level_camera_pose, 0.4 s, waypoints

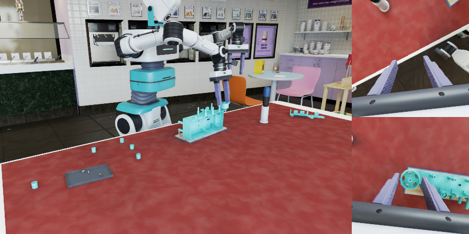R 246 322 1278, 13 98 -14, -74 0 -68, 57. L 359 202 1545, 0 100 0, -97 0 -25, 66. Base. Camera 462, 0 30 95, 100 1 0
R562580569513598486426500432057 L590551636500600500403500475066 B500500500

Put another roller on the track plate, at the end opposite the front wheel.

R558568568513599489432501427057
